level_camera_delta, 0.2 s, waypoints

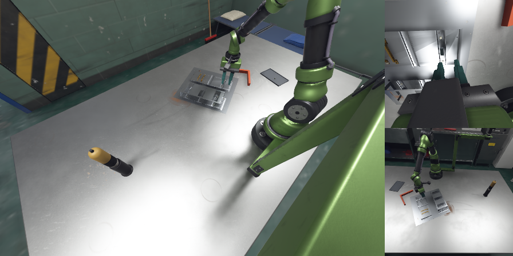R 192 480 607, 0 100 -5, 97 -1 -24, 27. Camera 531, 0 85 52, 100 0 0

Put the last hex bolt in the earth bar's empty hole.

R530492510488472501500
